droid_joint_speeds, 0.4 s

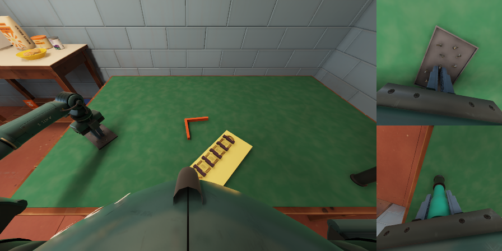R joints 92 102 -91 81 -91 90 -148, 278 -664 149, 1 0 -100, 81 59 0, 35. L joints 51 59 -56 77 -108 85 79, 488 436 15, 0 0 -100, 91 -40 0, 8. Torso joints 341. Base. Head 0 48. Camera 108 0 507, 67 0 -74, 0 -100 0

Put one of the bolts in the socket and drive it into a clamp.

[0.00, 0.00, 0.00, 0.00, 0.00, 0.00, 0.00, 0.99, 0.00, 0.00, 0.00, 0.00, 0.00, -0.01, 0.00, 0.96, 0.000, 0.000, 0.000, 0.000, 0.00, 0.00]
